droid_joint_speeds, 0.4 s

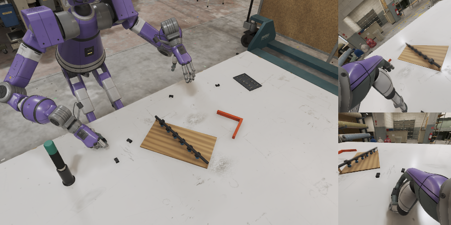R joints 41 49 -26 108 54 -44 40, 502 -172 761, 0 55 -83, 100 0 0, 9, tips 17 30 106, 18 64 107, 6 45 63, -10 43 56. L joints 62 40 -7 125 40 -107 27, 500 262 948, 0 0 -100, -100 0 0, 96, tips 15 12 123, 21 -106 124, 4 -106 125, -13 -107 122. Torso joints 370. Base. Camera 1214 -354 1596, -57 44 -69, 61 80 1

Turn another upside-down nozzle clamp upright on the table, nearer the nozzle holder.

[-0.01, -0.01, 0.00, -0.02, 0.00, 0.02, -0.01, 1.00, 0.000, 0.000, 0.000, 0.000, 0.000, 0.000, 0.000, 0.000, 0.000, 0.000, 0.000, 0.000, 0.00, 0.00, 0.00, 0.00, 0.00, 0.00, 0.00, 0.00, 0.000, 0.000, 0.000, 0.000, 0.000, 0.000, 0.000, 0.000, 0.000, 0.000, 0.000, 0.000, 0.000, 0.000, 0.000, 0.000]
